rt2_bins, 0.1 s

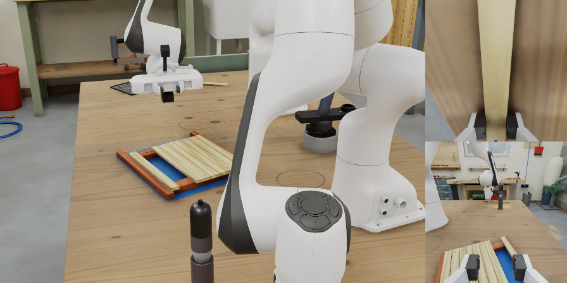R 430 -46 196, 0 100 0, 100 0 0, 36. L 360 794 19, 0 1 -100, -16 -99 -1, 21. Camera 587 1299 625, -18 -90 -40, -98 21 -2

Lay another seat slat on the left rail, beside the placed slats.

0 128 128 128 128 128 128 141 128 127 138 128 132 132 255
